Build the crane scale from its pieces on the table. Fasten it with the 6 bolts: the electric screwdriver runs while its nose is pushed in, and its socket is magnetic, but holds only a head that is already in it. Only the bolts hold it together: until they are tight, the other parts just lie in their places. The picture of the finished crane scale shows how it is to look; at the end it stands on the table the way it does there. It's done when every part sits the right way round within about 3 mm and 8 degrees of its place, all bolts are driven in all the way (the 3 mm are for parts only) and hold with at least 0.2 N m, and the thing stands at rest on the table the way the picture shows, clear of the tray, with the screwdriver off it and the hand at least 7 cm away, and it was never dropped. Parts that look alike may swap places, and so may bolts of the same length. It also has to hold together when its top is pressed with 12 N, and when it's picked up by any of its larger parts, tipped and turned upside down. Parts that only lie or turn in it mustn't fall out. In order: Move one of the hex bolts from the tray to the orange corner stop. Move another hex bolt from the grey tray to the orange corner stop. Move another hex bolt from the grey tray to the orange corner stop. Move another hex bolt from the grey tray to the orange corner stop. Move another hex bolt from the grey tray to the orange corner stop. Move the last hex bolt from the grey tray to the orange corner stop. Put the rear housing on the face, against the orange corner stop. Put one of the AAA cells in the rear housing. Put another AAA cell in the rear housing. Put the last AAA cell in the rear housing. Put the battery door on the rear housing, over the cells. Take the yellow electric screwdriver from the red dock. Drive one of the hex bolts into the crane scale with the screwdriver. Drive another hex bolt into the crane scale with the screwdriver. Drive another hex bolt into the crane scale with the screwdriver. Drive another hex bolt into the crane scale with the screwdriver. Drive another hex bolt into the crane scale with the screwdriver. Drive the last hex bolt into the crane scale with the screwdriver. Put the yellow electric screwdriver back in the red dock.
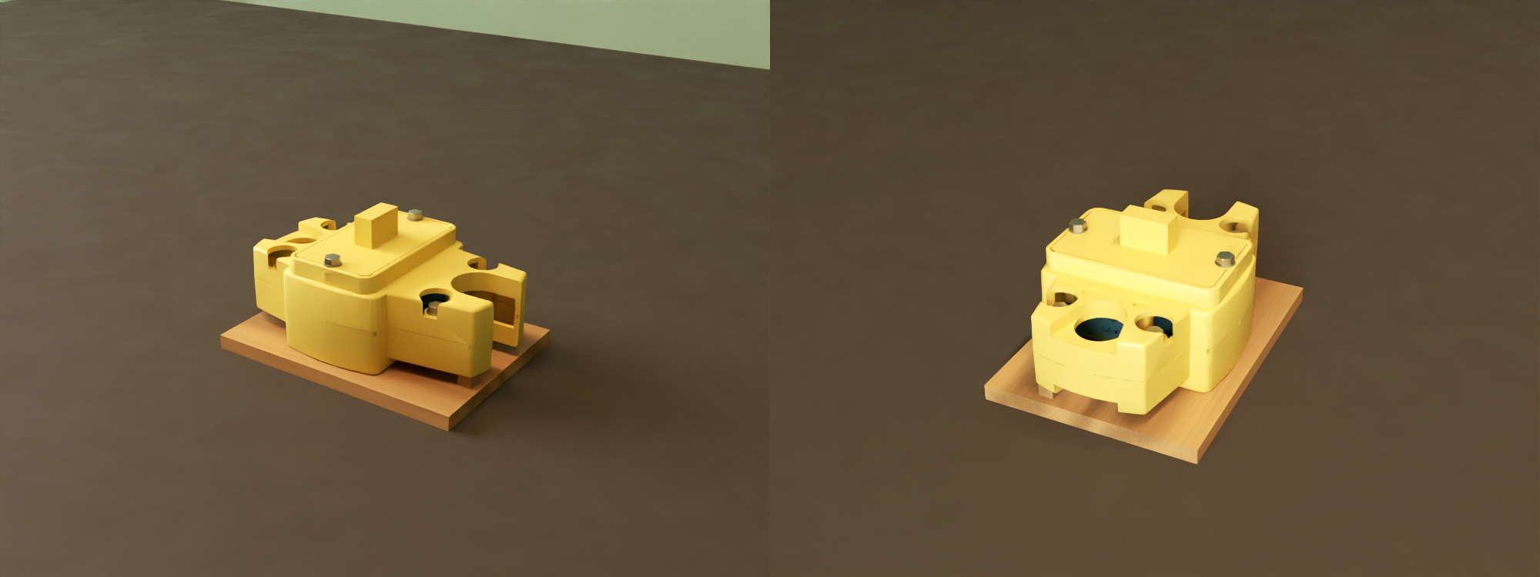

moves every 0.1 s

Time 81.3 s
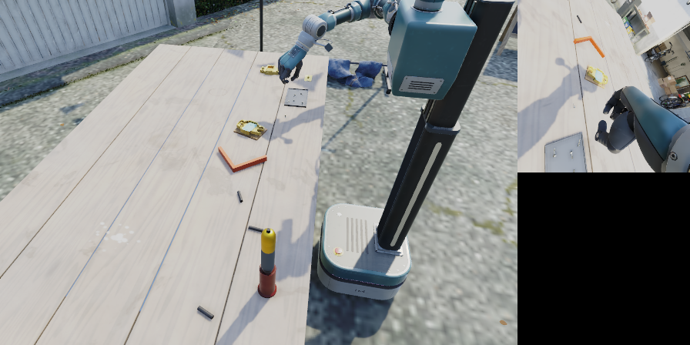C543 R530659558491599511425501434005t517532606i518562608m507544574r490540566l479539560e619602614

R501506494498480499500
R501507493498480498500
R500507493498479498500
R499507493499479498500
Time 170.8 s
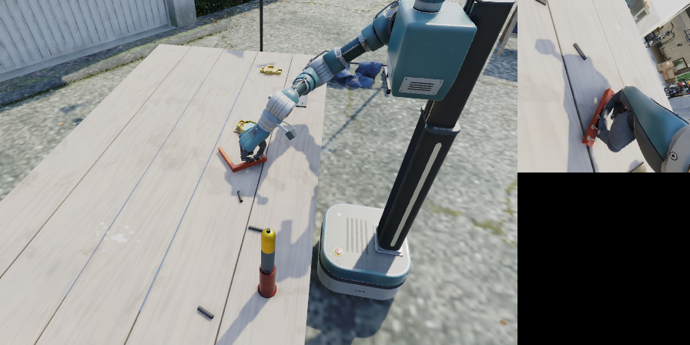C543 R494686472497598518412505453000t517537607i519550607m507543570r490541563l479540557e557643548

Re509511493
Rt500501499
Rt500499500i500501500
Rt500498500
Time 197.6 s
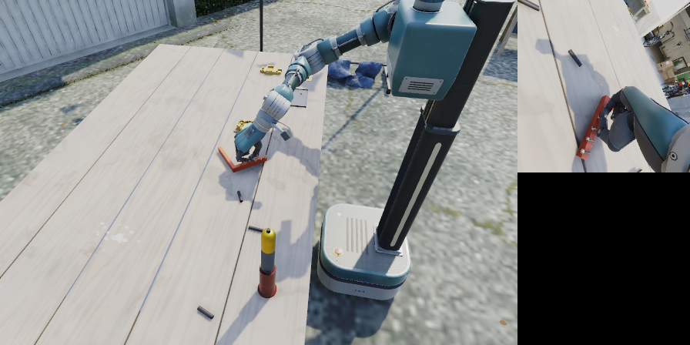C543 R490684469497598518411506454000t517538606i519551608m507543570r490541563l479539557e547630548

R501506500
R501506499
R500505499
R500503499
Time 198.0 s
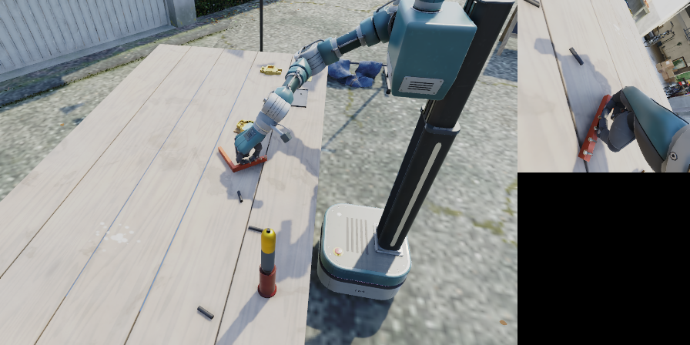C543 R490686469497598518411506454000t517538607i519551607m507543570r490541563l479539557e548631548

R501499500i500499500
hold
hold
R501500499t500502499
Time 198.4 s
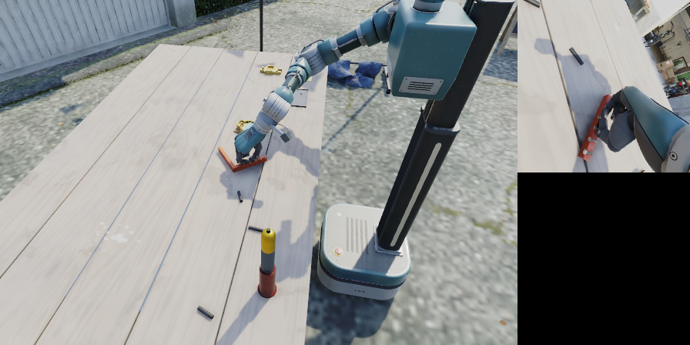C543 R490686469497598518411506454000t517538607i519551608m507543570r490541563l479539557e548631548

hold
hold
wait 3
R500500500
R500500501
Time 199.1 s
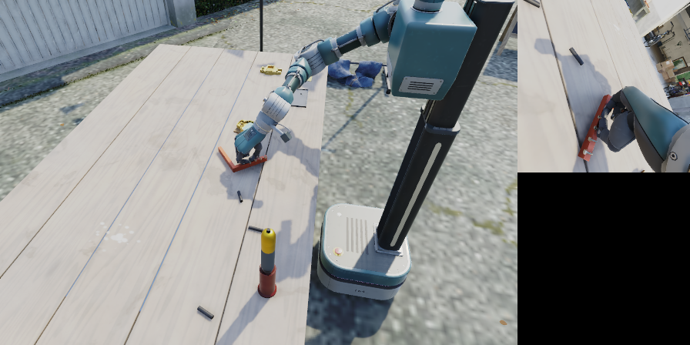C543 R490686469497598518411506454000t517538607i519551608m507543570r490541563l479539557e548631548

R499500502
R499500503
hold
hold
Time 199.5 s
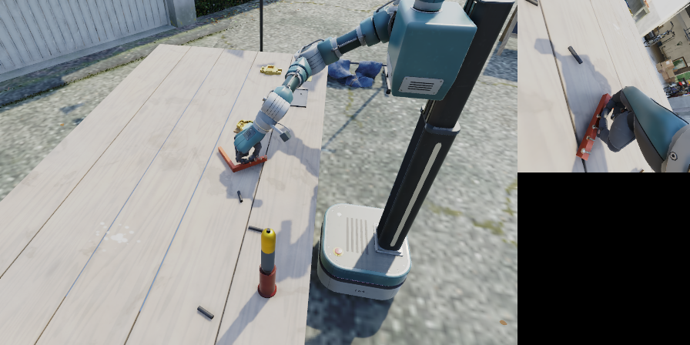C543 R489686470497598518411506454000t517538607i519551608m507543570r490541563l479539557e548631549

hold
hold
Re510516496
Rt500501500i500499500
Rt500499500i500501500
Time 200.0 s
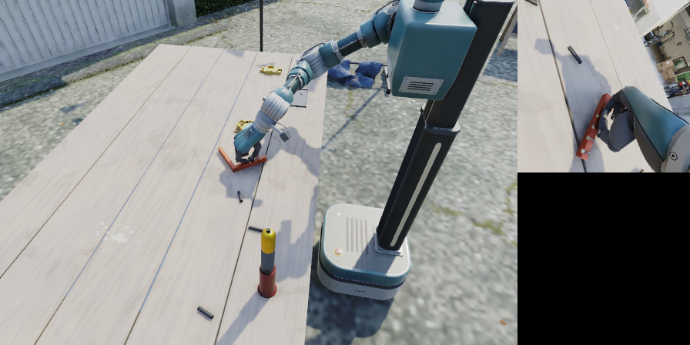C543 R490686470497598518411506454000t517538607i519551608m507543570r490541563l479539557e550635548

hold
Rt500498500i500502500
Rt500497500i499503501
Rt500497500i499504501
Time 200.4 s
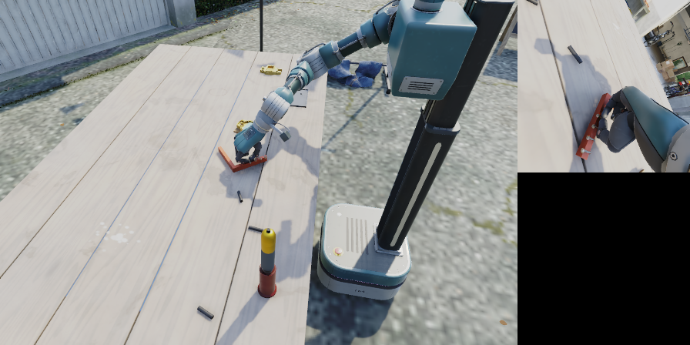C543 R489686470497598518411506454000t517536607i519552607m507543570r490541563l479539557e550635548

Rt500499500i499504501
Rt500501500i499504500
hold
hold
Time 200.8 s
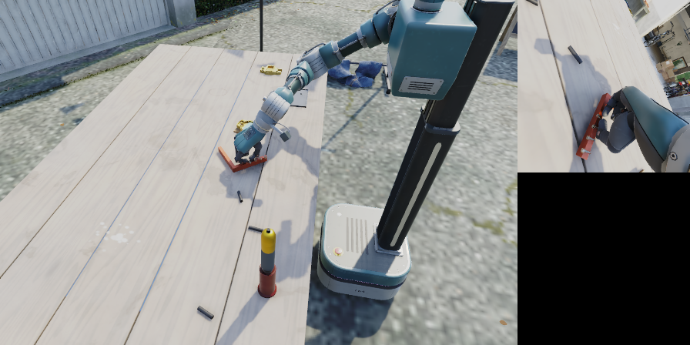C543 R489686470497598518411506454000t517536607i519556607m507543570r490541563l479539557e550635548

Ri500501501
hold
hold
hold
hold
Ri499500501
hold
hold
Ri500500501
hold
Ri500499500
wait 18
Ri500500499
hold
hold
hold
Ri500500501
hold
hold
hold
hold
hold
hold
Ri499500501
hold
hold
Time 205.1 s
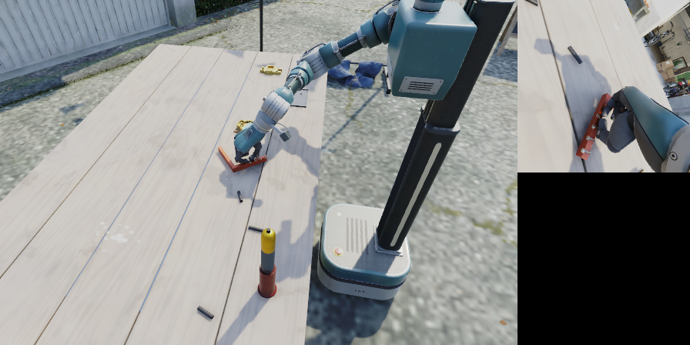C543 R490686470497598518411506454000t517536607i519556608m507543570r490541563l479539557e550635548

hold
hold
hold
hold
Ri499501500
hold
hold
hold
hold
hold
hold
hold
hold
hold
hold
hold
hold
hold
Ri499501501
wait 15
Ri499502501
hold
hold
hold
hold
hold
hold
Ri500501500
hold
hold
hold
hold
Ri499500501
hold
hold
R501499499
R501497499
R501493500500499500500t500496500i499507500m500500501r500500501l500500501
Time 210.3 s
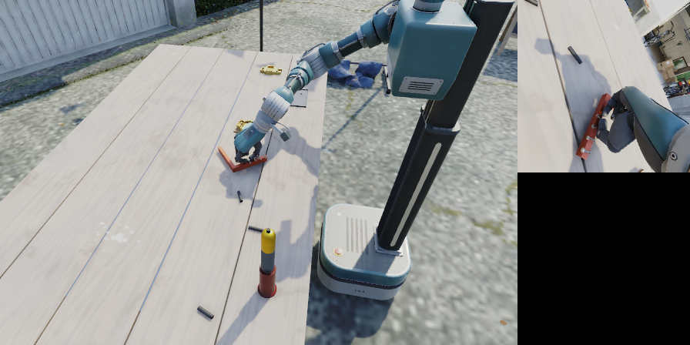C543 R490685470497598518411506454000t517536607i518556609m507543570r490541563l479539557e550635548

R501488503500497500500m500500502r500500502l500500502
R504485508500494500500i499505499
R508486514499489500500m500500502r500500502
R512489519498485499500m499500502l500500501
